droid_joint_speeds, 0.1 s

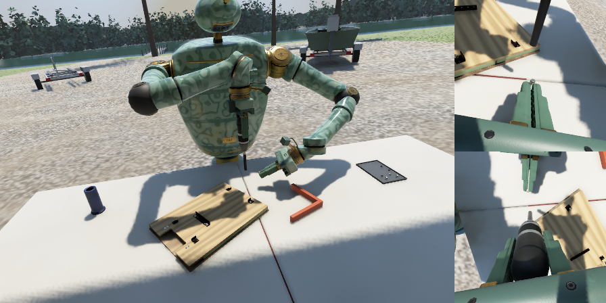R joints 95 9 -79 112 133 -126 48, 365 21 225, 1 0 -100, 99 15 1, 35. L joints 53 54 -79 108 133 -47 109, 367 85 51, -14 -87 -48, -99 15 0, 2. Torso joints 280. Base. Camera 1126 -124 534, -89 10 -44, 15 98 -9

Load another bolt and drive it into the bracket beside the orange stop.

[-0.01, -0.05, -0.01, -0.04, -0.03, 0.01, 0.00, 1.00, -0.40, -0.21, 0.12, 0.10, -0.20, 0.78, -0.21, 1.00, 0.000, 0.000, 0.000, 0.00]
